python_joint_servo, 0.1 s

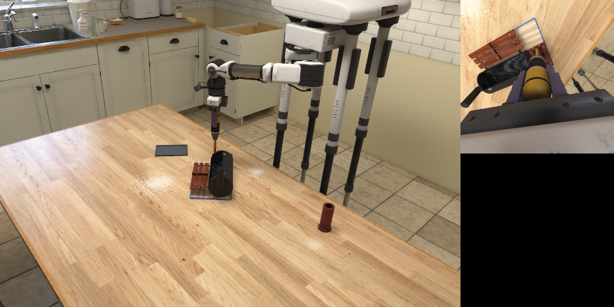R joints -49 105 89 123 77 83 -18, 633 -90 214, 0 0 -100, -82 -58 0, 36. Torso joints 664. Base. Camera 1571 998 891, -60 -63 -50, -74 67 4
arm.servo_j([-0.860, 1.826, 1.561, 2.142, 1.350, 1.443, -0.311])
arm.gripper.move(0.036)
torso.move(0.664)
base.move(0.000, 0.000, 0.000)

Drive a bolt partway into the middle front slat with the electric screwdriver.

arm.servo_j([-0.862, 1.827, 1.559, 2.141, 1.349, 1.444, -0.308])
arm.gripper.move(0.000)
